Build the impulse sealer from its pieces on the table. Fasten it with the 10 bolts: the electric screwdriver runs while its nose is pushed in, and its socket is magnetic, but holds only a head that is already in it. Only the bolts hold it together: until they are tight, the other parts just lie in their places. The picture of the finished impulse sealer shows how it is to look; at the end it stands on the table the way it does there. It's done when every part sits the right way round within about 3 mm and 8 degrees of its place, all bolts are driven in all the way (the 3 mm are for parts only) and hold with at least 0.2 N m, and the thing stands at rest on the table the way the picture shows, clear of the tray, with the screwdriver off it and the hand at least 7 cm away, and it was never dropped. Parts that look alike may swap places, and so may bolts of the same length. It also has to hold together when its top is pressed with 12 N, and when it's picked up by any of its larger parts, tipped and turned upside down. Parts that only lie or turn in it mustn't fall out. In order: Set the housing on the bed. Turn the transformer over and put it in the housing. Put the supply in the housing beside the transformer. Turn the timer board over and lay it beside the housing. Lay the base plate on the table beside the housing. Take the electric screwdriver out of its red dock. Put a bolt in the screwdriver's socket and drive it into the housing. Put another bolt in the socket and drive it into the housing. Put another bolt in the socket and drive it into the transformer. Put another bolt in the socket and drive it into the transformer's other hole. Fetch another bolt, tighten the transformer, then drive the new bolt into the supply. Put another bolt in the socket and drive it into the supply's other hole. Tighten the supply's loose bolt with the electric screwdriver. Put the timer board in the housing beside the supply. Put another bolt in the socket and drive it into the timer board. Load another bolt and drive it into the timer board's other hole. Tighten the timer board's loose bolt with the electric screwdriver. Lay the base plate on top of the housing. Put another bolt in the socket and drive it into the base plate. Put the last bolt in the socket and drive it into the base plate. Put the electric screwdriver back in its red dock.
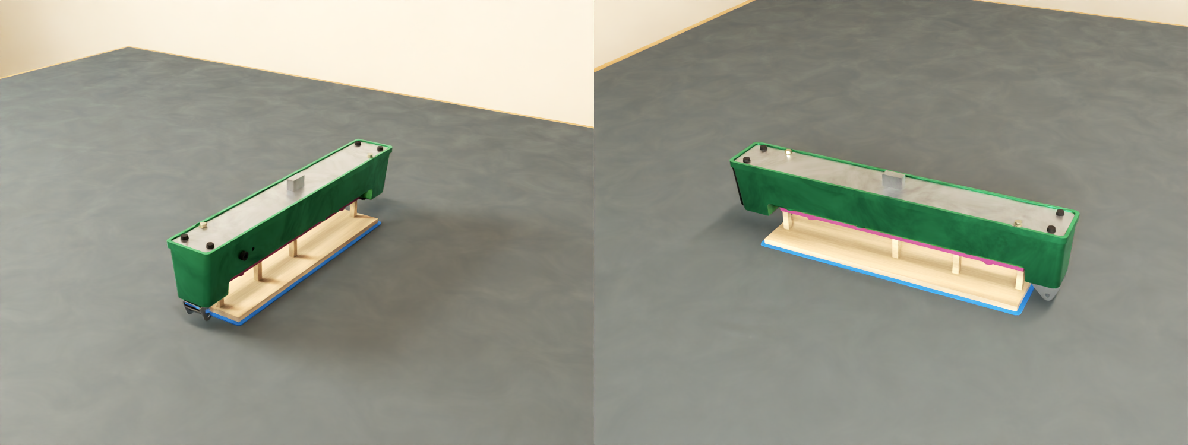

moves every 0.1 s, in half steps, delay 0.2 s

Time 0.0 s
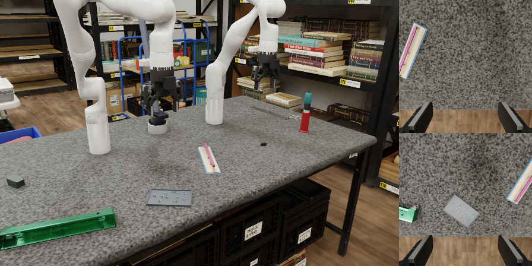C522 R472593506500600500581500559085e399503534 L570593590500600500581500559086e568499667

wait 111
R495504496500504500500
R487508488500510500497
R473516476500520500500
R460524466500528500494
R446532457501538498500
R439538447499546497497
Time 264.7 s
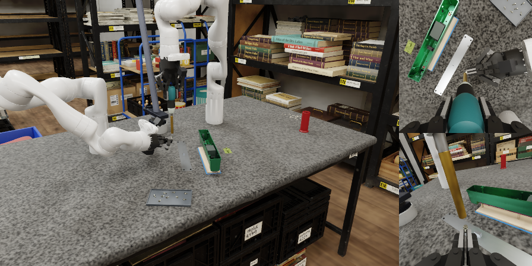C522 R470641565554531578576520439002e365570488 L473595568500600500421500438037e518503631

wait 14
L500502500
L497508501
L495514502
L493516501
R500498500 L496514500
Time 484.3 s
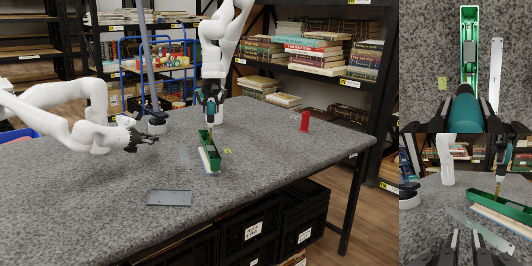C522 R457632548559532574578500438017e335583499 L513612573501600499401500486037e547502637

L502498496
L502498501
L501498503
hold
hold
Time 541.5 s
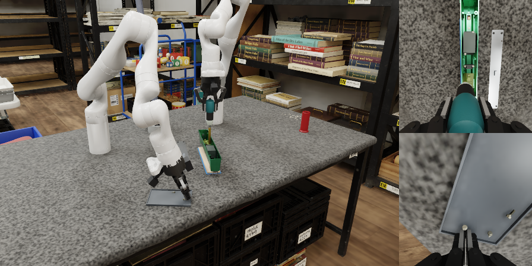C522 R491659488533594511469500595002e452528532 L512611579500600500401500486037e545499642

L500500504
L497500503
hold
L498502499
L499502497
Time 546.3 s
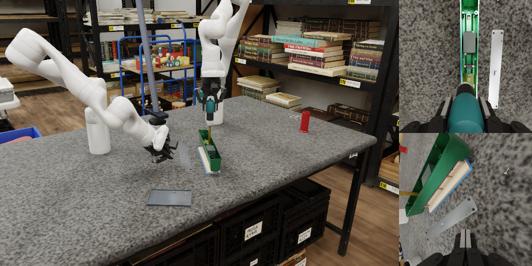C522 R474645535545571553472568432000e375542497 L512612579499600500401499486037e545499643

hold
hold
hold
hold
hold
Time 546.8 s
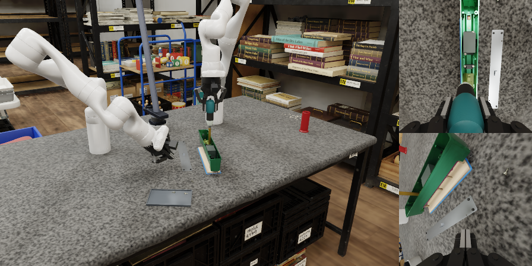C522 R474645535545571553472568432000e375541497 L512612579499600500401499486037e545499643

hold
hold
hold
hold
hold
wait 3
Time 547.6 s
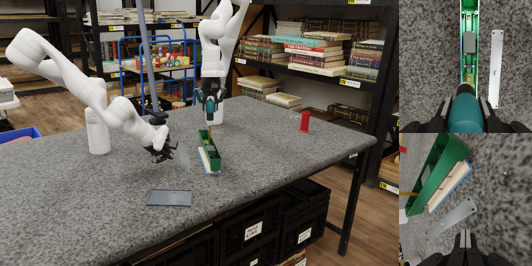C522 R474645535545571553472568432000e375541497 L512612579499600500401499486037e545499643

hold
hold
hold
hold
hold
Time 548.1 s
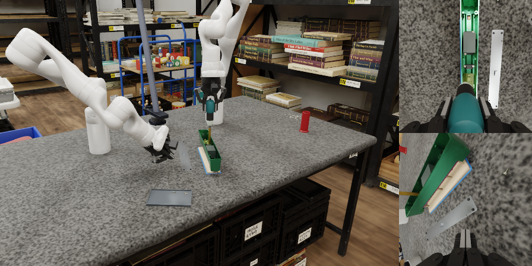C522 R474645535545571553472568432000e375541497 L512612579499600500401499486037e545499643

hold
hold
hold
hold
hold
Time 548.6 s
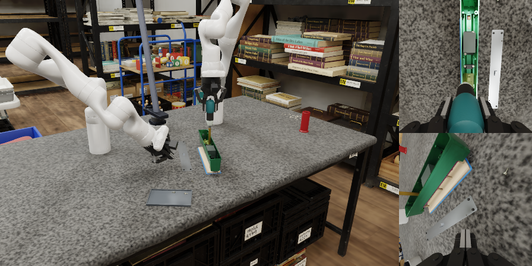C522 R474645535545571553472568432000e375541497 L512612579499600500401499486037e545499643

hold
hold
hold
hold
hold
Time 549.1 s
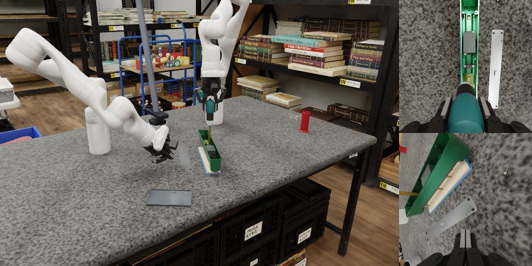C522 R474645535545571553472568432000e375541497 L512612579499600500401499486037e545499643

hold
hold
hold
hold
hold
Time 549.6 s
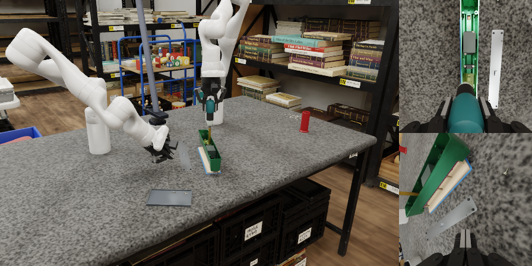C522 R474645535545571553472568432000e375541497 L512612579499600500401499486037e545499643

hold
hold
hold
hold
hold
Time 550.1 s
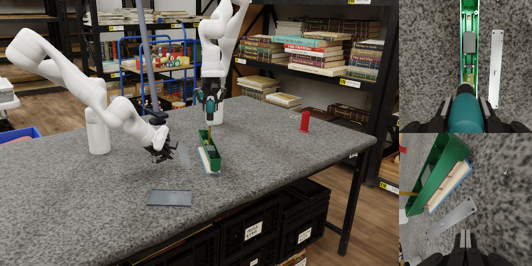C522 R474645535545571553472568432000e375541497 L512612579499600500401499486037e545499643

hold
hold
hold
hold
hold
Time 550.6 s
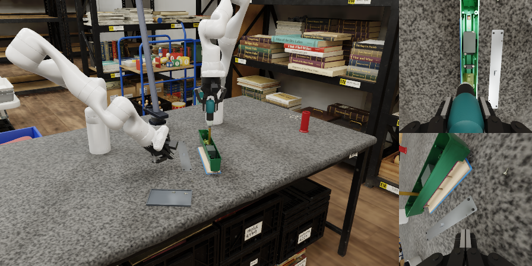C522 R474645535545571553472568432000e375541497 L512612579499600500401499486037e545499643

hold
hold
hold
hold
hold
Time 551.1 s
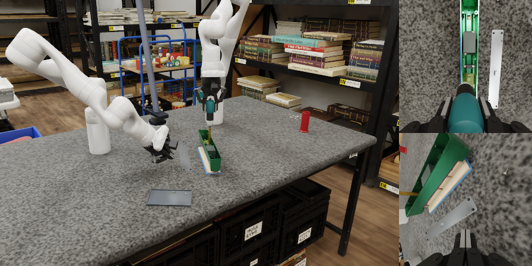C522 R474645535545571553472568432000e375541497 L512612579499600500401499486037e545499643

hold
hold
hold
hold
hold
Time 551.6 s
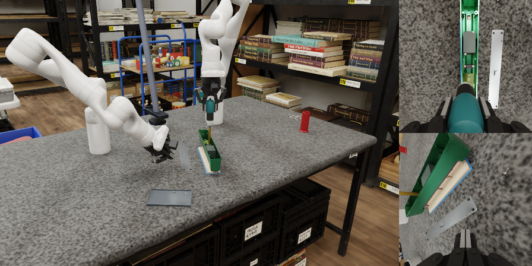C522 R474645535545571553472568432000e375541497 L512612579499600500401499486037e545499643

hold
hold
hold
hold
hold
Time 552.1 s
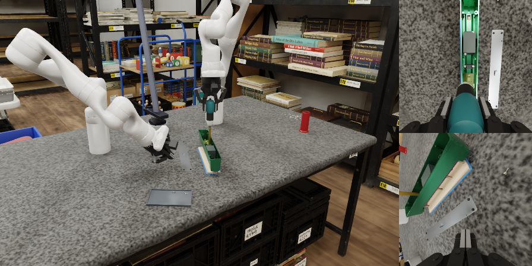C522 R474645535545571553472568432000e375541497 L512612579499600500401499486037e545499643

hold
hold
hold
hold
hold
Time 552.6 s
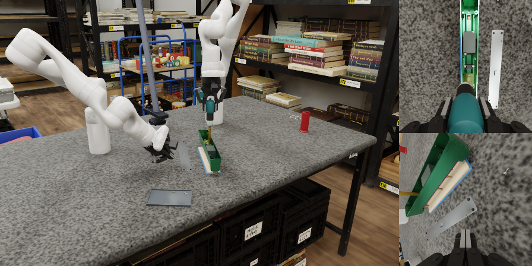C522 R474645535545571553472568432000e375541497 L512612579499600500401499486037e545499643

hold
hold
hold
hold
hold
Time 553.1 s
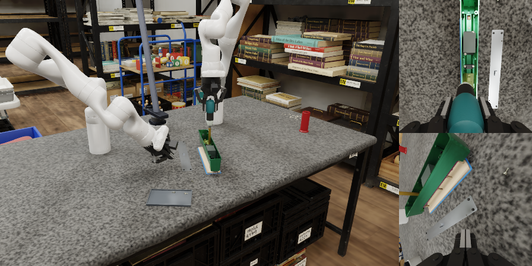C522 R474645535545571553472568432000e375541497 L512612579499600500401499486037e545499643

hold
hold
hold
hold
hold
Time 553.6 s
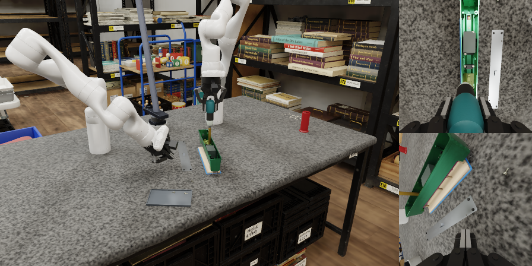C522 R474645535545571553472568432000e375541497 L512612579499600500401499486037e545499643

hold
hold
hold
hold
hold
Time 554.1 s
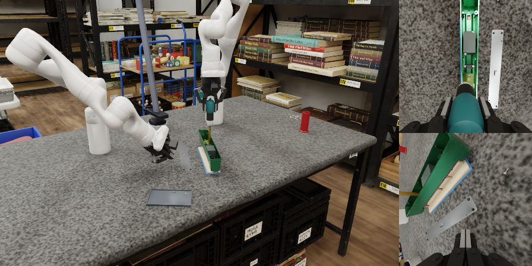C522 R474645535545571553472568432000e375541497 L512612579499600500401499486037e545499643

hold
hold
hold
hold
hold
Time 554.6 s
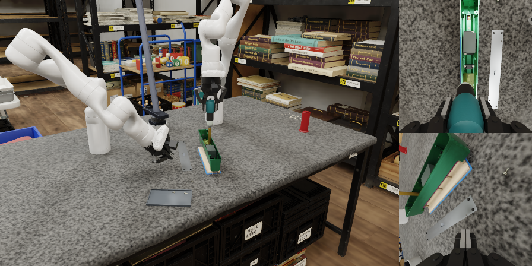C522 R474645535545571553472568432000e375541497 L512612579499600500401499486037e545499643

hold
hold
hold
hold
hold
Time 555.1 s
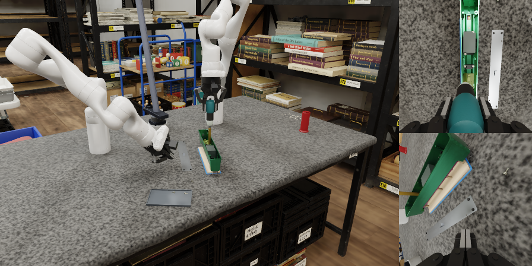C522 R474645535545571553472568432000e375541497 L512612579499600500401499486037e545499643

hold
hold
hold
hold
hold
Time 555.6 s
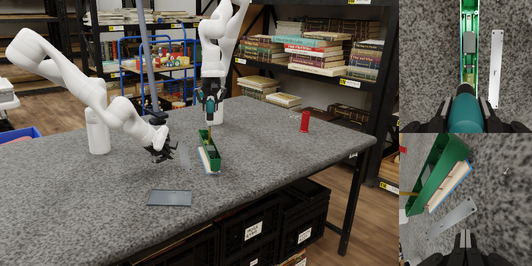C522 R474645535545571553472568432000e375541497 L512612579499600500401499486037e545499643

hold
hold
L500496500
R501500498498494499500 L500468500
R503500497494488498500 L500434500
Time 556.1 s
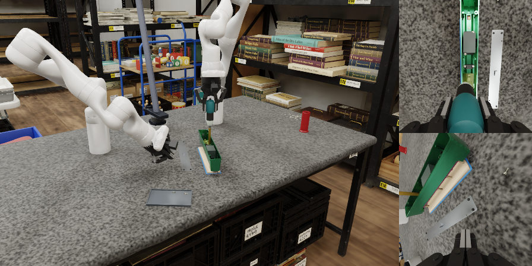C522 R474645535545571553472568432000e375541497 L512612579499600500401499486037e545499643

R509500495490474494500 L498428499
R514502493485458490506 L500454500
R515504489481446488500 L500470500
R518502488478436485500 L500474500
R521502487476432484500 L500482500
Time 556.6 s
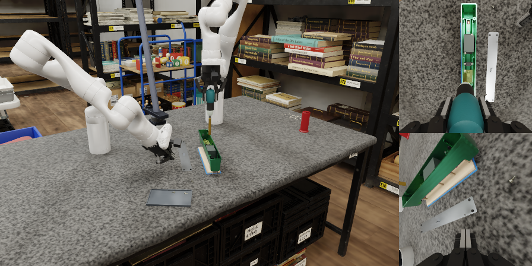C522 R476645533538574556488564424000e380543495 L512600579499600500401499486037e543496648

R521504487476432484505
R521504487476432486500e571518494
R519506484476432486500
R521504487474432483500
R521504485474432483504
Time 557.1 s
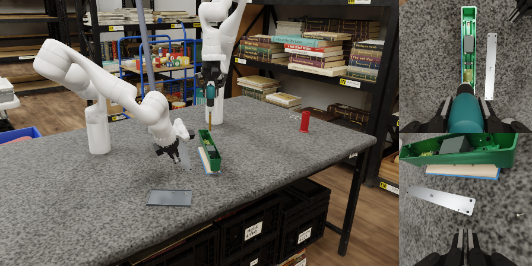C522 R480646529515582556545545422004e397549492 L513596579499600500401499486037e543496649

R521504485474432485500
R521504485476432486500
R522502483476432484500
R522502483474432483503e540496512
R521504485474432483500
